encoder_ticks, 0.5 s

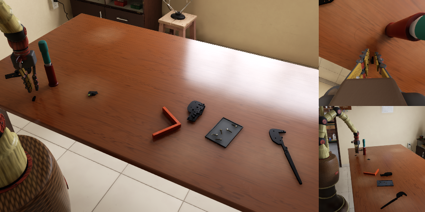R joints -67 16 39 87 0 37 4, 248 515 46, 0 0 -100, 89 -45 0, 17. Torso joints 148. Base. Camera 123 -770 901, 41 64 -65, 84 -54 0
1284,2232,2487,3043,2049,2474,2091,17,148,0,0,2048

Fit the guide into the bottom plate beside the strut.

1281,2207,2513,3087,2049,2430,2093,17,148,0,0,2048
